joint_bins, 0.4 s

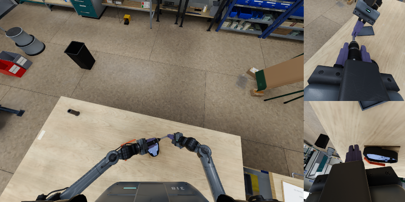R joints -32 12 2 100 -49 -30 128, 250 -147 81, 29 55 -78, -93 -4 -38, 2. L joints -24 33 -40 111 -23 -10 -10, 205 -15 177, 28 -82 -49, -96 -24 -14, 31. Torso joints 622. Base. Head 0 69. Camera 216 0 969, 36 0 -93, 0 -100 0

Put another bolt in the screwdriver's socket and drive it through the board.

128 127 127 127 129 128 127 0 128 128 128 128 128 128 128 0 128 128 128 128 128 128
